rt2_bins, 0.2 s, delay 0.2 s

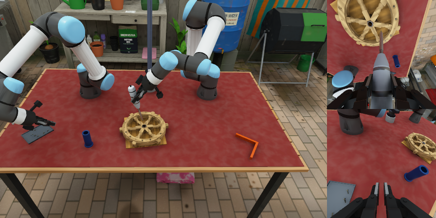R 508 -518 135, -46 52 -72, 58 79 20, 10. L 469 -61 284, -10 -57 -82, 98 -21 3, 37. Camera 1388 25 1001, -76 5 -65, 3 100 4

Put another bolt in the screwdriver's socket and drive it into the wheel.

0 122 93 117 102 104 126 225 125 162 118 119 134 107 174
